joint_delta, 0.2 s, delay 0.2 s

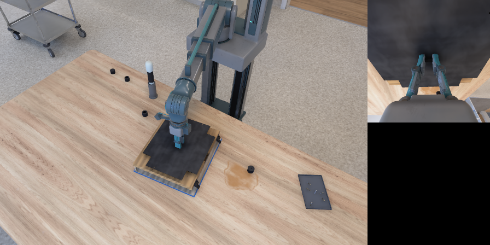R joints -19 88 73 123 0 -88 -82, 670 212 90, -1 0 -100, -98 -18 1, 17. Torso joints 605. Base. Camera 1217 651 1032, -52 -39 -76, -59 81 -2

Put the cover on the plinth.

R504499501501500501497483
